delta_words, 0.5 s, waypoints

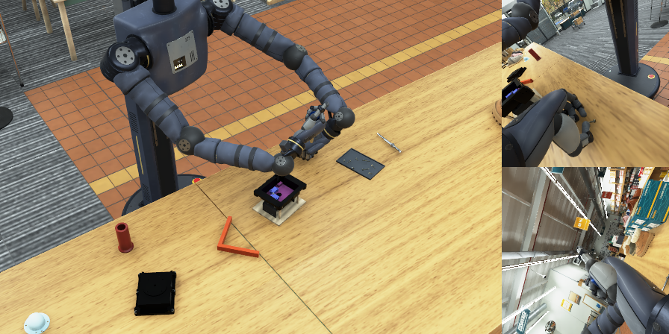R 184 1069 1489, -4 -53 85, 99 -15 -4, 0, tips 70 93 79, 21 38 76, 6 31 68, -11 30 66, -28 41 75. L 194 1408 1615, -8 98 15, 96 4 28, 1, tips 17 -35 106, 18 -59 108, 6 -43 74, -10 -40 66, -22 -39 60. Base. Camera 1415, 0 67 74, 100 1 0

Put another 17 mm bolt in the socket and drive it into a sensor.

R up 1 away 1 tipaway 0t494503500i500501496m500502495r500502496l500500497 L right 1 down 7 away 1 ccw 2 close 1t500500500i500500500m500500500r500500500l500500499 B500500500
